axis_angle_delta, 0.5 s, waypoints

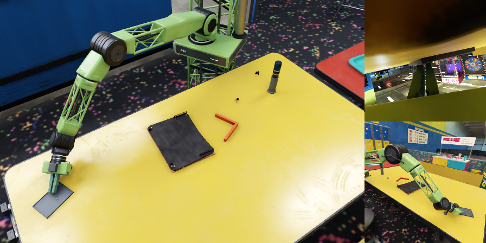R 1258 -140 771, 83 32 -45, -36 93 0, 5. Base. Camera 1581 721 1971, -59 -34 -73, -48 88 -3

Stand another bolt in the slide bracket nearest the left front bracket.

position: 0.1 -0.1 1.1; gripper: 0.0
base: 0.0 0.0 0.0
